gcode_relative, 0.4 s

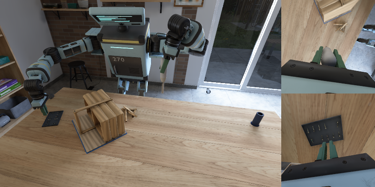R 595 -405 826, 0 0 -100, 93 37 0, 10. L 510 323 1164, 4 -26 -97, -99 -16 0, 34. Base. Camera 1213 364 1468, -82 -18 -54, -21 98 0

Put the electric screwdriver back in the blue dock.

T1 G91 G1 X2.1 Y-0.4 Z36.2 A0.2 B-0.7 C0.0 S10.1
T2 G91 G1 X-2.2 Y-0.4 Z34.5 A0.3 B-0.8 C0.0 S23.6
